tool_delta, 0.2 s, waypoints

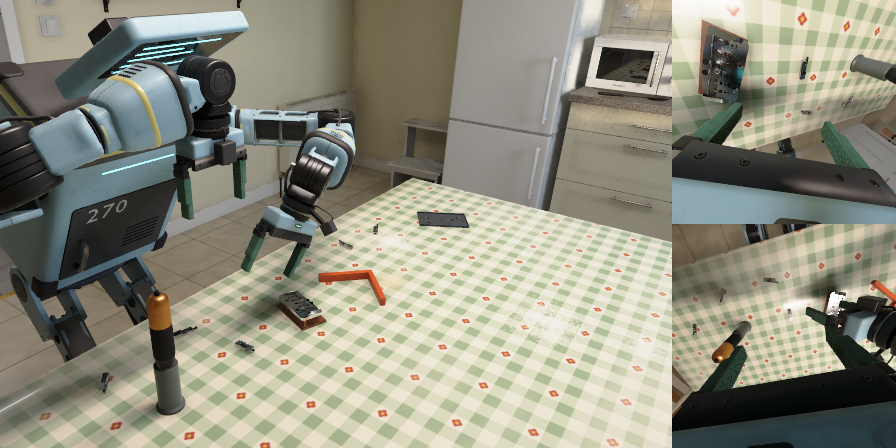R -202 361 880, 0 100 0, 59 0 81, 110. L -121 540 966, -40 88 -24, -63 -46 -63, 110. Base. Camera 1429, 1 41 91, 100 -3 0

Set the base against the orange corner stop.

R500500500 L507477501521503507500
